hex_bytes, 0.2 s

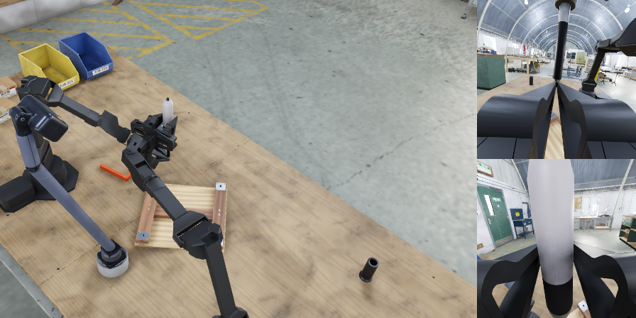R -118 898 1107, 47 -2 88, 88 -1 -47, 32. L -131 1064 1096, 81 -8 -59, -59 -5 -80, 2. Camera 1339, 7 69 72, 99 -10 0

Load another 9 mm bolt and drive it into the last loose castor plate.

800800800800800800AE580D8047ED8036C2803FFF
